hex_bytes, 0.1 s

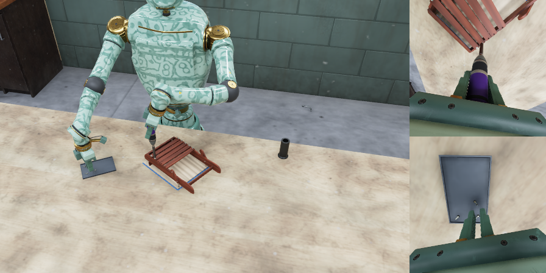R -510 1175 1182, 0 100 1, 57 0 -82, 11. L -235 1000 1207, -34 94 5, -14 0 -99, 32. Base. Camera 1214, 0 65 76, 100 0 0

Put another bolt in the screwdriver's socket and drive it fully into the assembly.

800800800800800800E61800800800800800800FED800800800
